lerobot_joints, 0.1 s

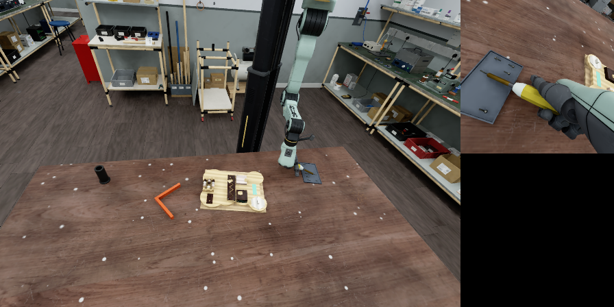R joints 64 -3 105 0 -93 7, 261 -317 768, -14 43 -89, 30 -84 -46, 0, tips 80 114 95, 28 40 85, 7 38 69, -16 37 60. Torso joints 686. Base. Camera 407 -1215 1592, -37 64 -68, 82 57 9
{"j1.pos": 63.9, "j2.pos": -2.8, "j3.pos": 105.2, "j4.pos": -0.4, "j5.pos": -92.6, "j6.pos": 6.8, "grip.pos": 0, "thumb_x.pos": 80.1, "thumb_y.pos": 114.3, "thumb_z.pos": 95.0, "index_x.pos": 28.0, "index_y.pos": 40.4, "index_z.pos": 84.7, "middle_x.pos": 6.5, "middle_y.pos": 38.4, "middle_z.pos": 69.4, "ring_x.pos": -15.9, "ring_y.pos": 37.0, "ring_z.pos": 60.0, "t1.pos": 685.6, "forward.pos": 0.0, "left.pos": 0.0, "turn_left.pos": 0.0}

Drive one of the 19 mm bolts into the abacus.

{"j1.pos": 63.5, "j2.pos": -2.8, "j3.pos": 105.1, "j4.pos": -0.6, "j5.pos": -92.4, "j6.pos": 7.0, "grip.pos": 0, "thumb_x.pos": 78.7, "thumb_y.pos": 114.0, "thumb_z.pos": 95.6, "index_x.pos": 28.3, "index_y.pos": 40.9, "index_z.pos": 81.9, "middle_x.pos": 6.4, "middle_y.pos": 42.4, "middle_z.pos": 68.5, "ring_x.pos": -15.9, "ring_y.pos": 41.8, "ring_z.pos": 58.5, "t1.pos": 685.7, "forward.pos": 0.0, "left.pos": 0.0, "turn_left.pos": 0.0}
